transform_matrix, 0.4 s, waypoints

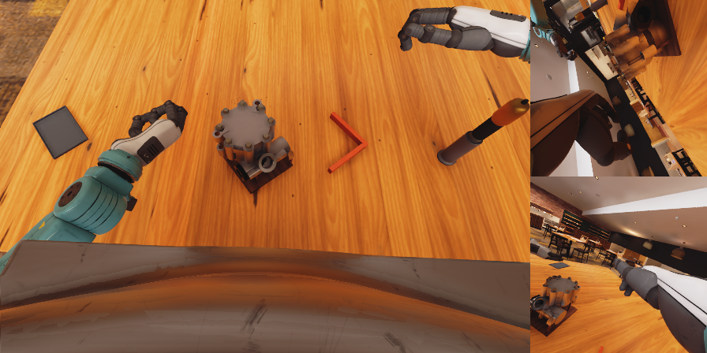R 470 -228 277, 0 53 -85, 70 61 39, 0, tips 65 95 79, 23 80 105, 4 84 111. L 435 230 191, 91 35 -22, -38 92 -13, 8, tips 18 -30 107, 18 -64 108, 7 -43 74. Base. Head 3 66. Camera 122 3 593, 40 2 -92, 4 -100 0
right matrix: -0.719 0.695 0.004 0.470 0.590 0.607 0.533 -0.228 0.368 0.385 -0.846 0.277; gripper: 0.000; thumb: 0.065 0.095 0.079; index: 0.023 0.080 0.105; middle: 0.004 0.084 0.111
left matrix: -0.159 -0.382 0.910 0.435 -0.200 0.915 0.349 0.230 -0.967 -0.127 -0.222 0.191; gripper: 0.008; thumb: 0.018 -0.030 0.107; index: 0.018 -0.064 0.108; middle: 0.007 -0.043 0.074
base: 0.000 0.000 0.000
head: 0.044 1.159

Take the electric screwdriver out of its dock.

right matrix: -0.531 0.847 -0.018 0.475 0.606 0.394 0.691 -0.289 0.593 0.356 -0.722 0.284; thumb: 0.065 0.096 0.080
left matrix: -0.155 -0.389 0.908 0.440 -0.201 0.912 0.356 0.256 -0.967 -0.127 -0.220 0.191; thumb: 0.018 -0.030 0.106
